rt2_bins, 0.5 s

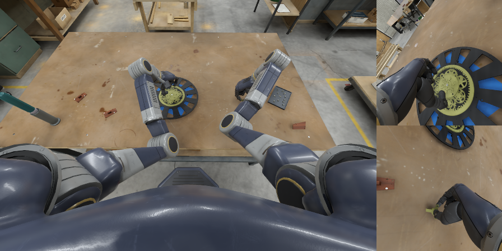R 534 -302 791, -15 -31 -94, 42 84 -34, 0, tips 15 36 123, 16 58 124, 6 44 72, -10 40 64, -21 39 58. L 577 96 815, 2 -1 -100, -80 60 -2, 31, tips 16 -16 107, 16 -79 108, 6 -44 74, -10 -40 66, -21 -39 60. Base. Head 0 64. Camera 96 -1 1350, 44 0 -90, 0 -100 0

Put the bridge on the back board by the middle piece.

0 124 121 130 128 128 128 254 128 128 128 128 127 128 128 128 124 128 129 124 128 129 126 128 128 128 128 128 128 173 128 128 128 128 128 128 128 128 128 128 128 128 128 128 128 128 128 128 128 128
